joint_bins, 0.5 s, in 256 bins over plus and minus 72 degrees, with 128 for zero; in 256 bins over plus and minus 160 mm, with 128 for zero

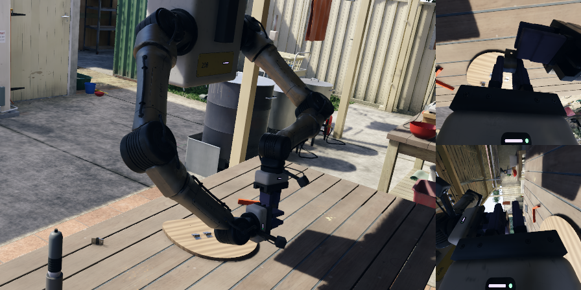R joints 38 43 -93 82 21 43 105, 424 -119 212, 27 96 0, 11 -3 -99, 17. L joints 56 6 -97 94 -131 80 76, 385 -89 226, 11 -6 -99, -28 -96 3, 20. Torso joints 570. Base. Camera 885 -1315 801, -47 83 -30, 84 53 13

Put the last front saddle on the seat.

122 146 125 146 122 113 115 93 122 132 119 144 121 132 138 0 128 128 128 128
